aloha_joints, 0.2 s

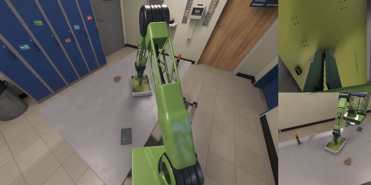R joints -9 46 106 -2 28 7, 834 120 25, 0 -1 -100, -6 100 -1, 7. Torso joints 583. Base. Head -4 46. Camera 20 189 745, 69 -5 -72, -7 -100 0
[-0.158, 0.799, 1.854, -0.030, 0.489, 0.122, 0.07, 0.583, 0.000, 0.000, 0.000, -0.069, 0.803]

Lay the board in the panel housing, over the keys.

[-0.157, 0.799, 1.854, -0.029, 0.490, 0.120, 0.00, 0.583, 0.000, 0.000, 0.000, -0.070, 0.802]
